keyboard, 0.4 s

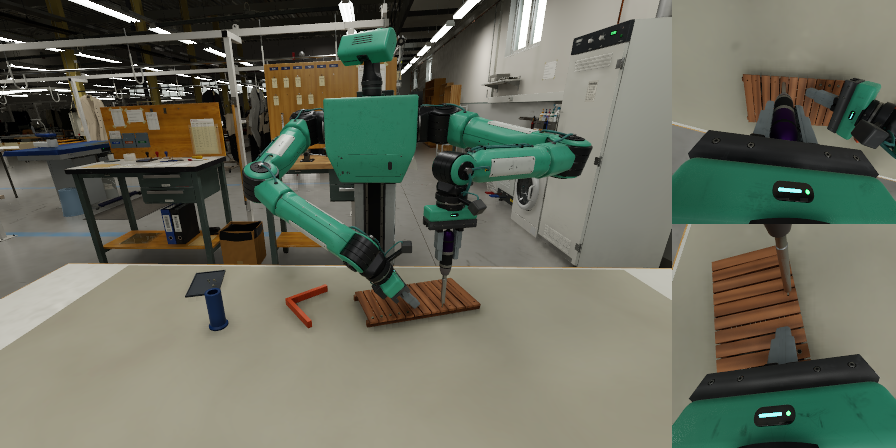R 182 477 724, 66 74 11, 17 -1 -99, 0. L 255 342 720, 0 100 0, -100 0 -9, 29. Base. Camera 515, -1 33 94, 100 4 0

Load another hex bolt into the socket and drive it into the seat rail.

R> z3 L> f3 s1 x29
